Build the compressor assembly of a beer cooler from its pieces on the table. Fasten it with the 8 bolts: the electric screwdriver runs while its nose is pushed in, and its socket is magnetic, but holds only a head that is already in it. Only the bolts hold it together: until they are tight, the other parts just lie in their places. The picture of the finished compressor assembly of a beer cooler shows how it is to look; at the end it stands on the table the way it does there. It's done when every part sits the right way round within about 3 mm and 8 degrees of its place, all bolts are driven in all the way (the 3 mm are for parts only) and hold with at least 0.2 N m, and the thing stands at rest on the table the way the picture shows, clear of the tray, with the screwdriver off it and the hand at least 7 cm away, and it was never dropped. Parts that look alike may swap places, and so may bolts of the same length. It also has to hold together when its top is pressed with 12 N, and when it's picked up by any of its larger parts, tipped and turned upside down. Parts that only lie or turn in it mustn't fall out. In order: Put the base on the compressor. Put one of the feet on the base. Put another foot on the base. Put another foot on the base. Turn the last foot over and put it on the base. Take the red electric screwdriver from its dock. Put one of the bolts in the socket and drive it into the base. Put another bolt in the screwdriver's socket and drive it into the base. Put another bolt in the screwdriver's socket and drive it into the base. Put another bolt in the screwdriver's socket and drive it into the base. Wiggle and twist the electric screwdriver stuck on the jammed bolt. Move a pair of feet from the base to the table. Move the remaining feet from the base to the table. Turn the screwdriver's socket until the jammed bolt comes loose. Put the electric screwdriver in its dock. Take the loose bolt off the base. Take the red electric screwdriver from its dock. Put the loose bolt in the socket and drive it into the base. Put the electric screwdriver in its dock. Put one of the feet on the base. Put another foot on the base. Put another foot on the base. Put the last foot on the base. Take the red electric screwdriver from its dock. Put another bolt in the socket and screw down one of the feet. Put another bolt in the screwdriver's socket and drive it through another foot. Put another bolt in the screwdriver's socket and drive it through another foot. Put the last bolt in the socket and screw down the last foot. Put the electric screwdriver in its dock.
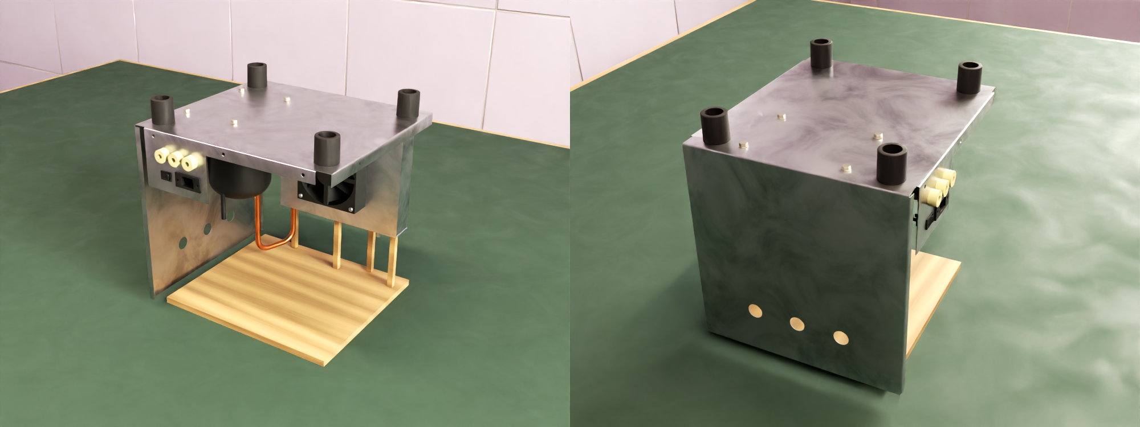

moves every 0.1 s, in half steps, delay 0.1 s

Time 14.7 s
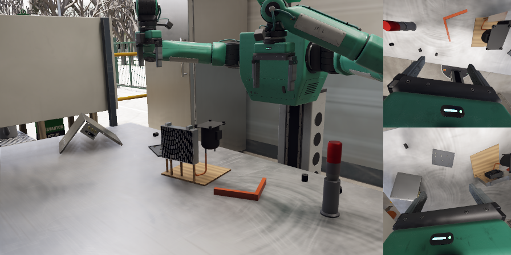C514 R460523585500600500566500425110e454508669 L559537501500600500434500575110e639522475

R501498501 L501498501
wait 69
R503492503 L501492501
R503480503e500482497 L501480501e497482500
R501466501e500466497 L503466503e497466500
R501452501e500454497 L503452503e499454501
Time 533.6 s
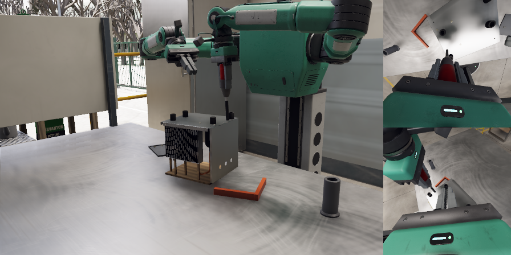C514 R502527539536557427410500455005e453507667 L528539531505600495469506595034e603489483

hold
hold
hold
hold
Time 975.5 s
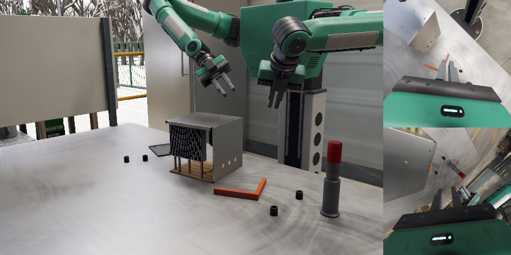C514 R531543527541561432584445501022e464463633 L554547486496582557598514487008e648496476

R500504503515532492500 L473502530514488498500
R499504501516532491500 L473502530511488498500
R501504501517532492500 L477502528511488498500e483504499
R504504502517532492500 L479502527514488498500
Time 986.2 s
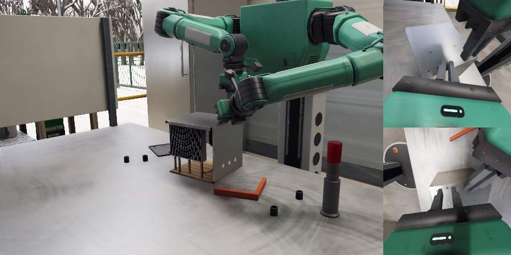C514 R534560531500600500442500418022e479482602 L524564520470550581594500534008e631514478

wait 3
L500500503
hold
L500504503
L500506506
L500508506
L500512506
hold
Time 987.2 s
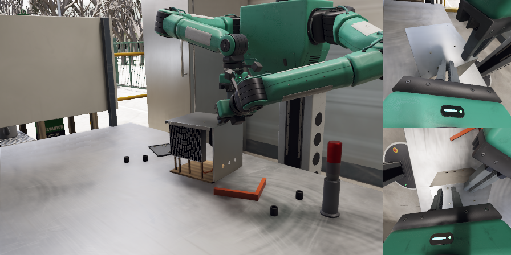C514 R534560531500600500442500418022e479482602 L523564521470550582594500534008e631515479

L501514504
hold
L503516503
hold
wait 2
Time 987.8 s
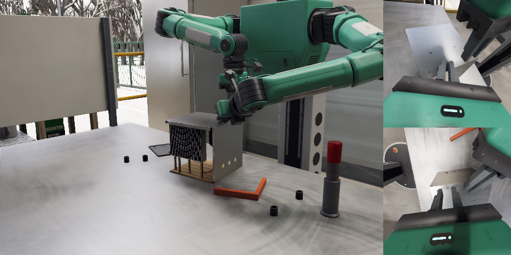C514 R534560531500600500442500418022e479482602 L523564521470549582594500534008e630515479

hold
hold
hold
hold
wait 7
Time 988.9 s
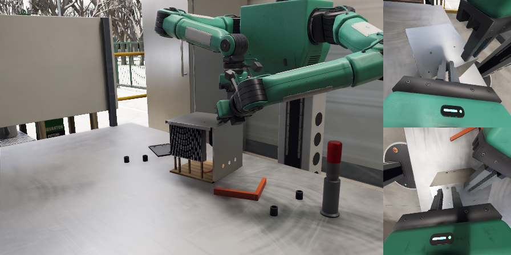C514 R534560531500600500442500418022e479482602 L523564521470549582594500534008e631515479

R499500501500500500492
R499502501
R499506501
R497510503
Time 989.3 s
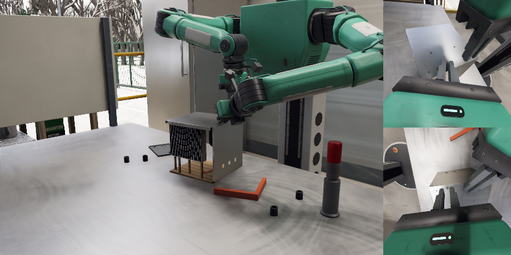C514 R534561531500600500442500418014e479483602 L523564521470549582594500534008e631515479

R497514503
R499516501499500499500
R499514501
R499512501
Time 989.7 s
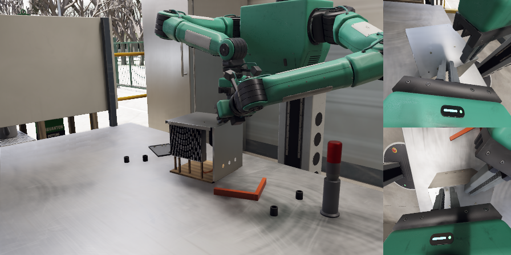C514 R534564531500600500442500418014e479485602 L523564521470549582594500534008e631515479

R501508501
R501502501
hold
hold
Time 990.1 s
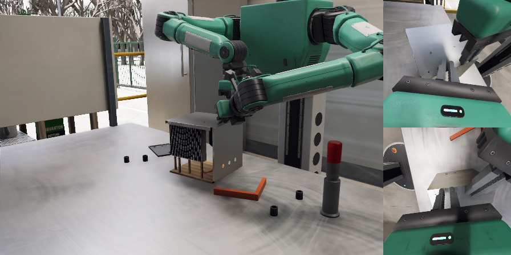C514 R534565531500600500442500418014e479485602 L523564521470549582594500534008e631515479

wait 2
R499500501
hold
R500500503
R500500503
hold
R500502503
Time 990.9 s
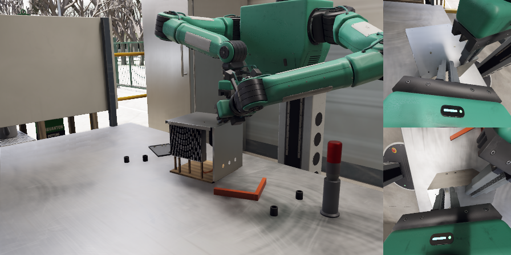C514 R534565531500600500442500418014e479486602 L523564521470549582594500534008e631515479

hold
R499502501
hold
R501500501
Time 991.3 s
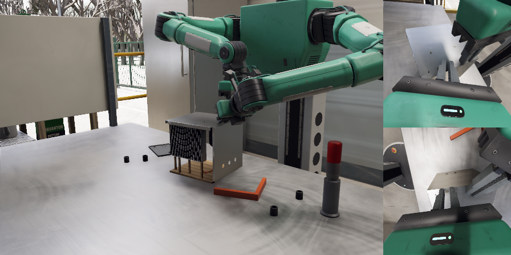C514 R534566531500600500442500418014e479486602 L523564521470549582594500534008e631515479

R501502501
R499500501 L499498501500500500500
hold
hold
R500500503 L501500504
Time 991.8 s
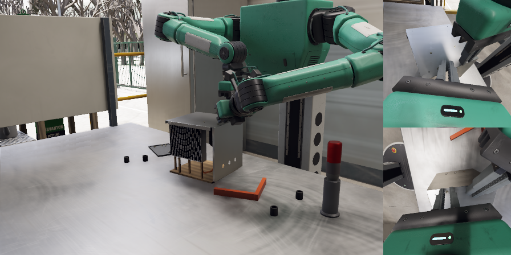C514 R534566531500600500442500418014e479486602 L523564521470548582594500534008e631515479

hold
hold
hold
hold
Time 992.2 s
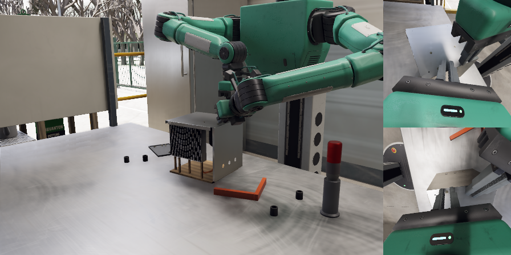C514 R534566531500600500442500418014e479486602 L523564521470549582594500534008e631515479

hold
hold
hold
hold
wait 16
